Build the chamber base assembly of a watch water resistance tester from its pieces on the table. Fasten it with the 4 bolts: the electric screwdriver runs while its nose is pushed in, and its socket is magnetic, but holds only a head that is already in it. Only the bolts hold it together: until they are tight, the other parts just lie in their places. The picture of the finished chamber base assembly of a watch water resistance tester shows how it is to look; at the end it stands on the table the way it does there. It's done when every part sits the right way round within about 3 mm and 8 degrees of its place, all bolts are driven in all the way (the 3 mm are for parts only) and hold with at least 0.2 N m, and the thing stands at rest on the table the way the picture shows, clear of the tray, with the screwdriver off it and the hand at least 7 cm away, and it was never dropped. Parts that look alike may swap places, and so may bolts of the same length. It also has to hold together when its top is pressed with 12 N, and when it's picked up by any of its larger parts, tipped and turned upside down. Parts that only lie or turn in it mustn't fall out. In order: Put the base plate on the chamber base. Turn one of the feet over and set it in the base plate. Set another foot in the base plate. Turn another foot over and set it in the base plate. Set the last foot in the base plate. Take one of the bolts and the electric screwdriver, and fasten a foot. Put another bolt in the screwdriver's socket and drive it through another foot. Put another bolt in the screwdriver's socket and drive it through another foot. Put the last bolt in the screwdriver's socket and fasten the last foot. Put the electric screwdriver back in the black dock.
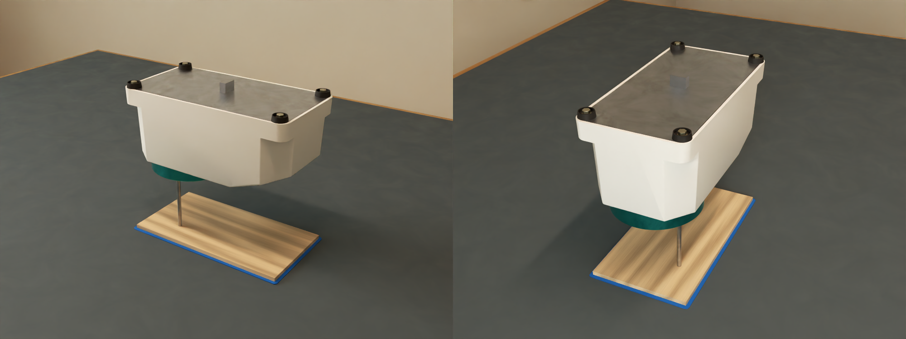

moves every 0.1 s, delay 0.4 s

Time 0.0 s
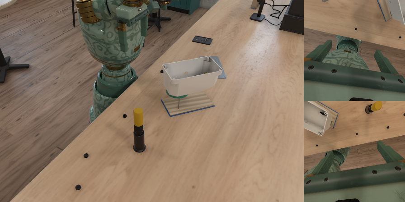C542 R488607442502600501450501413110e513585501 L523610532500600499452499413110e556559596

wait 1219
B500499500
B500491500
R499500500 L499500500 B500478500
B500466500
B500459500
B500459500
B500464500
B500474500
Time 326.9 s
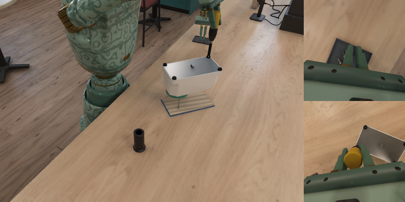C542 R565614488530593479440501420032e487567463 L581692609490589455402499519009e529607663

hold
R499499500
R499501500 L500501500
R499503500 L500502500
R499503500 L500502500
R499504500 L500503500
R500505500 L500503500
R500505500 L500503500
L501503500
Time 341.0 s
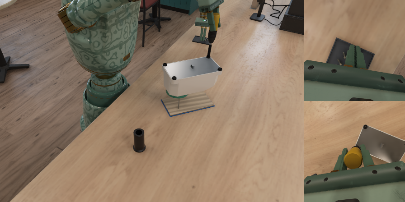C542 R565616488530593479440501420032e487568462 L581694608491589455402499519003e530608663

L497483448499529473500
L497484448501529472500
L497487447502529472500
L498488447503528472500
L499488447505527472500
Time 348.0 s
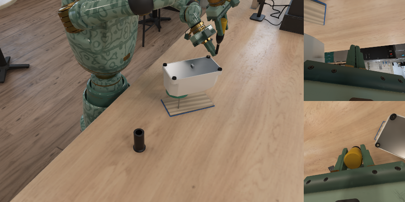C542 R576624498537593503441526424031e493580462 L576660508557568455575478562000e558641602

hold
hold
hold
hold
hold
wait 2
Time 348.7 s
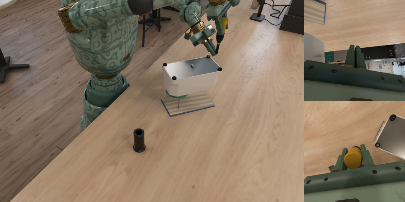C542 R576623497537593504441527423032e493579462 L576659508558568455575478562003e558641602

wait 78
L499498499500500500514
L499498499500500500507
R499500501
L499500501
R499496500 L498501503
R499490498 L494503509499500500500
R497482494 L492506517498497503500
R491474490499501500500 L496508525495490509500
R486470485498501500500 L501512533492483516500
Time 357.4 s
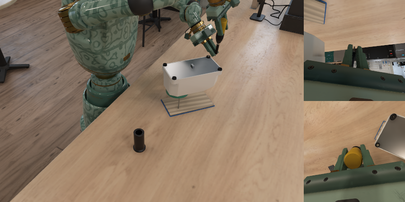C542 R576624497537593504441527423032e493580462 L576659508558568455575478562011e558641602

R480473479497501501500 L506515540489476521500
R475477475496501502500 L510516544488472524500
R470480471496502502500 L511517545488469525500
R467484470496502502500e475489475 L510516545489468524500
R466489469495502502500 L509516545490467523500
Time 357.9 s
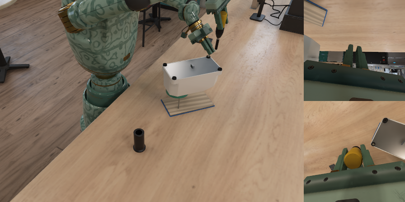C542 R573614493537593503441526424032e489574460 L574663519555572457567492573009e556642612

R466492469495502502500 L509515546492466522500
R466493468495502502500 L509516547493465521500
R466493468495502502500 L509515547494464520500
R466495469495502502500 L507514547495464519500
R467498469495502502500 L507513548496463518500
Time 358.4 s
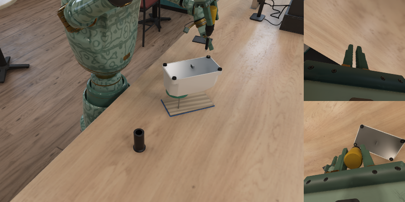C542 R557605478534594494438518424032e476567448 L580671542541585467511531594009e550638632

R468499470495502503500 L507511549498463517500
R469501471495502503500 L506511550499462516500
R471505474496502502500 L506511550500462515500
R476509480497501501500 L505511549501462514500
R485511488498501501500 L504513550502461513500
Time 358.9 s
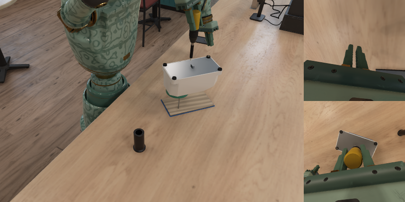C542 R541603462532594486436510424032e460564437 L584679565527594478445534576009e543629648

R493512495 L503514548504462511500
R497511499499500501500 L501514544504466509500
R498508500 L500511535504473507500
R499504500 L498510523503482505500
R499502500 L498508512502490503500
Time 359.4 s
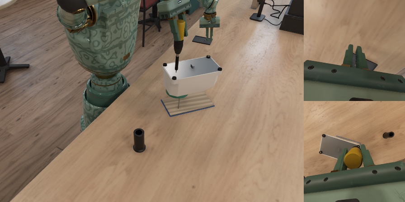C542 R527606448528593478433503426032e447565430 L588686595509599491401510510009e537620656

L499504506
R499499501
hold
hold
hold
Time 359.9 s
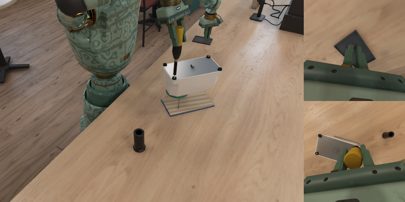C542 R526611448528593477433501426032e447567429 L588692612499600499406499466009e535617658

hold
hold
hold
hold
hold
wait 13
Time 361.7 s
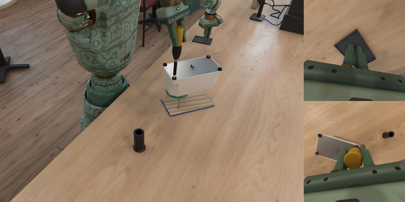C542 R526611448528593477433501426032e447567429 L588693612499600499406499466009e535617658

hold
hold
hold
hold
hold
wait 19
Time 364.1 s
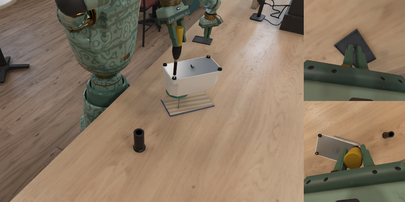C542 R526611448528593477433501426032e447567429 L588693612499600499406499466009e535617658

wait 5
R500499501
R500500502
R499501502
R499501502
R499501501
hold
R499501500
hold
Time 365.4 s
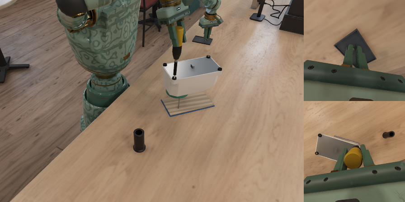C542 R526611449528593477433501426032e448567429 L588693612499600499406499466009e535617658

R499500500
R500501500
R500502500
R500499500
hold
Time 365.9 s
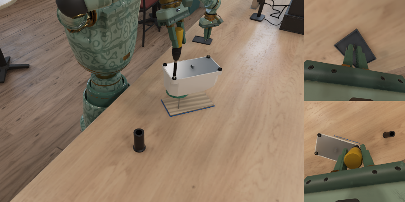C542 R526612449528593477433501426032e448568428 L588693612499600499406499466009e535617658

hold
hold
R499499500
hold
hold
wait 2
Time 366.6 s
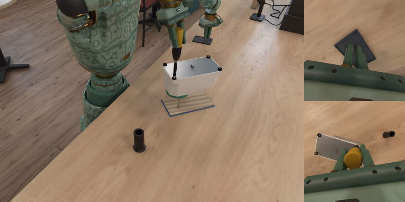C542 R526612449528593477433501426032e448568429 L588693612499600499406499466009e535617658

hold
hold
hold
hold
hold
hold
hold
hold
hold
hold
hold
hold
hold
hold
hold
hold
hold
hold
hold
R499498500
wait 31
R499500501
hold
R499500500
R499500500
R499501500
hold
hold
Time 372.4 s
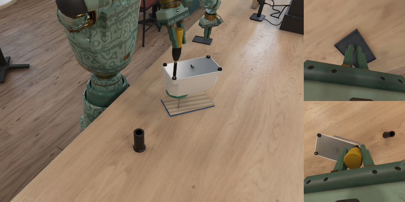C542 R526613449528593477433501426032e448568428 L588693612499600499406499466009e535617658

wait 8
R500500500 L500500500
R500502500 L501502500
R500503500 L500503499
R499503501 L499504499
R499504501 L500504500
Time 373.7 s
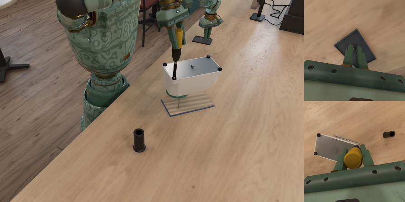C542 R526613448528593477433501426032e448568428 L588693612499600499406499466009e535617658

R499504500 L500505500
R500504500 L500504500
R500504500 L500504500
L500504500
L500504500
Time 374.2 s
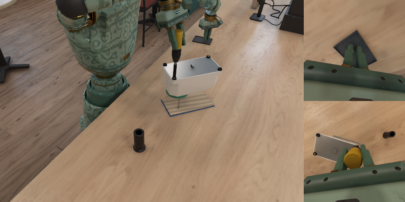C542 R526614449528593476433501426032e448568428 L588695612499600499406499466009e536619658

R499504499 L500503500
L500502500
L499501500
R500504500 L499501499
hold
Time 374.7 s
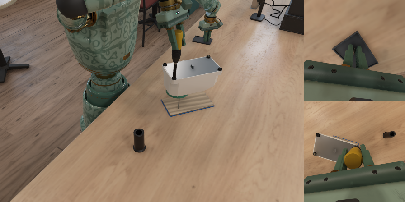C542 R526615449528593476433501426032e448569428 L588697612499600499406499466009e536620657

hold
L500501499500500500491
hold
hold
hold
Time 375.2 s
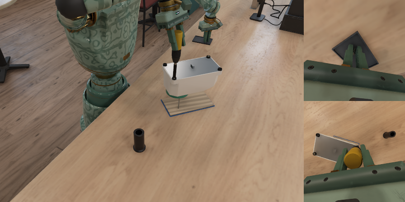C542 R526615449528593476433501426032e448569428 L588698612499600499406499466009e536620657

hold
hold
hold
R501504500
hold
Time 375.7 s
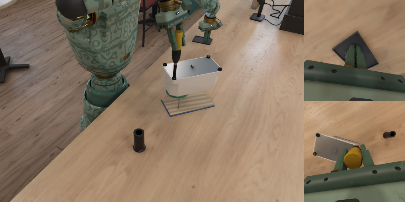C542 R526615449528593476433501426032e448569428 L588698612499600499406499466003e536620657

hold
R500503500
hold
hold
hold
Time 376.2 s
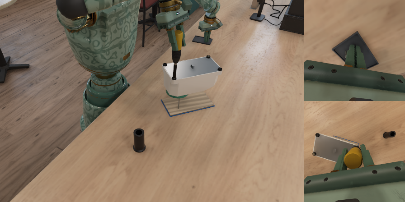C542 R526615449528593476433501426032e448569428 L588698612499600499406499466003e536620657

R500503499
hold
R500504500
hold
hold
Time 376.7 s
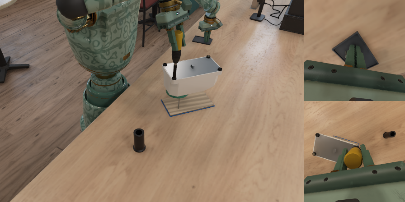C542 R526615449528593476433501426032e448569428 L588698612499600499406499466003e536620657

hold
hold
hold
R500504500
hold
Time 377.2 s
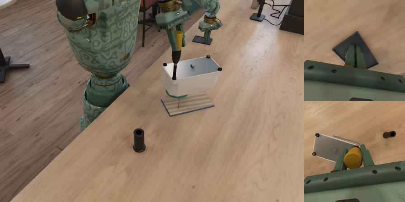C542 R526615448528593476433501426032e448569428 L588698612499600499406499466003e536620657

hold
hold
hold
hold
hold
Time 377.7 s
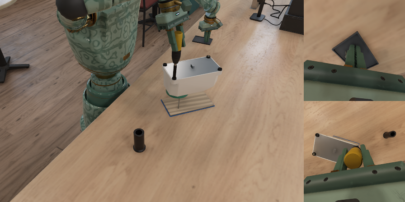C542 R526616449528593476433501426032e448569428 L588698612499600499406499466003e536620657

hold
L499501500
hold
hold
hold
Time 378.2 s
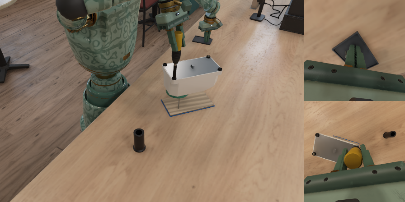C542 R526616449528593476433501426032e448569428 L588698612499600499406499466003e536620657

hold
hold
hold
hold
hold
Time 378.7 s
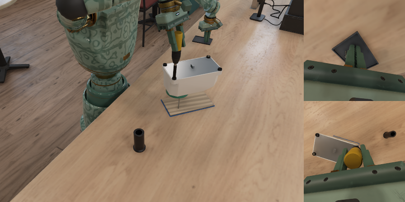C542 R526616449528593476433501426032e448569428 L588698612499600499406499466003e536620657

hold
hold
hold
hold
hold
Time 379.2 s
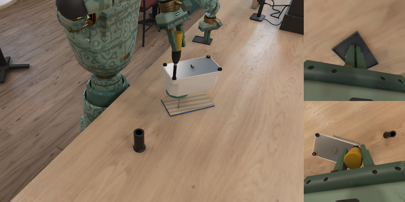C542 R526616449528593476433501426032e448569428 L588698612499600499406499466003e536620657

hold
hold
hold
hold
hold
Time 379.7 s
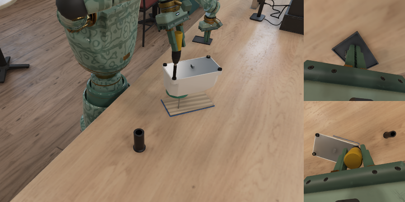C542 R526616449528593476433501426032e448569428 L588698612499600499406499466003e536620657

hold
hold
hold
hold
hold
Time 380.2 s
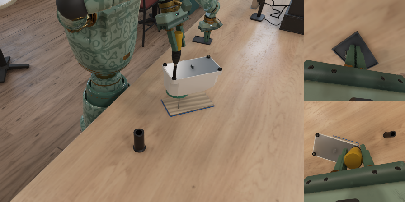C542 R526616449528593476433501426032e448569428 L588698612499600499406499466003e536620657

hold
hold
hold
hold
hold
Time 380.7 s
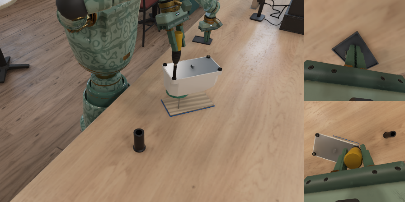C542 R526616449528593476433501426032e448569428 L588698612499600499406499466003e536620657

hold
hold
hold
hold
hold
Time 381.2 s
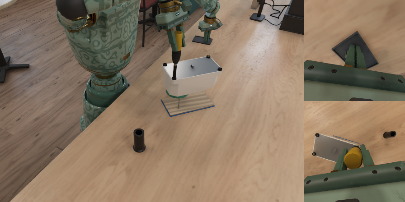C542 R526616449528593476433501426032e448569428 L588698612499600499406499466003e536620657

hold
hold
hold
hold
hold
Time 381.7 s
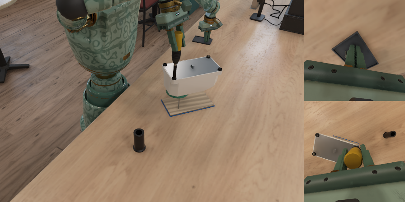C542 R526616449528593476433501426032e448569428 L588698612499600499406499466003e536620657

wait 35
R500500500 L500496500
R499494500 L500488499
R499486500 L499483494498495501500
R499476501 L496484486497489503500
R501475506501499499500 L493486475495481506500
R505483512503499497500 L492487464492472510500
R508491521505498495500 L491489456492467513500
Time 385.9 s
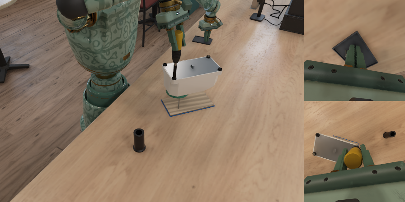C542 R526615449528593476433501426032e448569428 L588697612499600499406499466003e536619657

R510495530507497493500 L489490453493465514500
R511498536508496491500 L487490453494465516500
R511503537508496491500 L486491454494466518500
R511505536509496491500 L487491453495466519500
R512506536509495491500 L487490452497466520500
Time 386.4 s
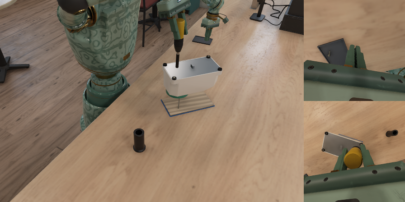C542 R528606454532593481435507425032e448566430 L585688596489598486429482432003e539622654

R511507537509495491500 L486489453499468522500
R511509539508496492500 L484489455499469523500
R512511540508496492500 L484487456500469524500
R513512541508496492500 L484485455502470526500
R513513539508496492500 L483483453502473526500
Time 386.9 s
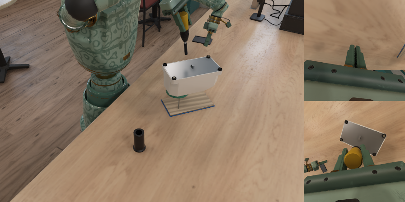C542 R534607471546589496442527423032e454571429 L579684574474591467486463408003e546629644

R513515540508496493500 L481482452503475527500
R513517536506497494500 L481479457503479524500
R512517528504498495500 L484476464502485518500
R509516520503498497500 L487478475502491511500
R506513512502499498500 L491482485
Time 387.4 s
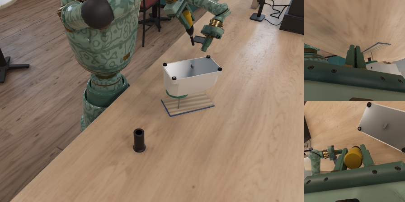C542 R541613492558581512453546425032e464578431 L570677548460576449553474419003e551633634

R503509506 L495488494500499501500
L497494499
hold
hold
L500500500
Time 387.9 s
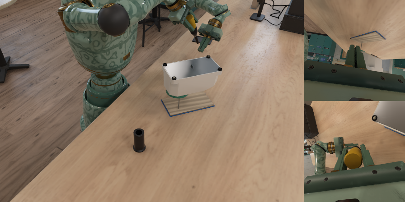C542 R547623507564574522460556427032e474584435 L561665529453564440579500439003e555632626

hold
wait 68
R500501501
R502506503
R503510505
R505511505
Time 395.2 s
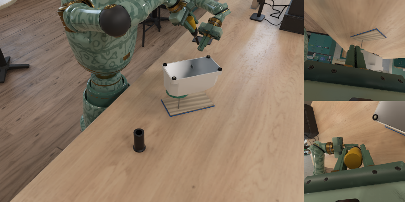C542 R548624508564574522460556427032e474585435 L561664528453564440579500439003e556632626

R506510505
R504509505
R502507505
R501505504
R501504503
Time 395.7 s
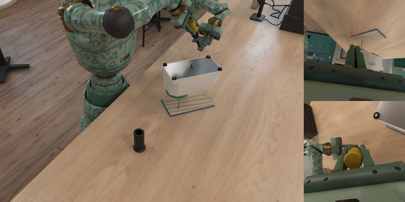C542 R550629509564574522460556427032e477587436 L561664528453564440579500439003e556632625

R501504503 L499498500
R501504503
R501504503
R501504503
R500504503
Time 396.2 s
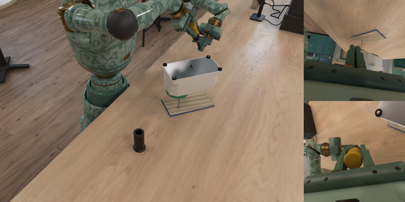C542 R551632511564574522460556427032e479589438 L561665528453565440579500439003e556632626

hold
R500503502
R500502501501500500500
R499500500
R498499499
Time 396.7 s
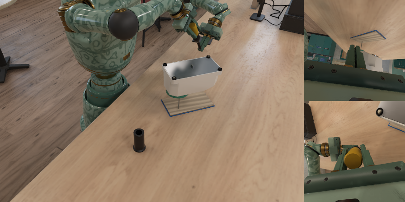C542 R552633512564574522460556427032e480589438 L561665529453565440579501439002e556632626

hold
hold
hold
hold
hold
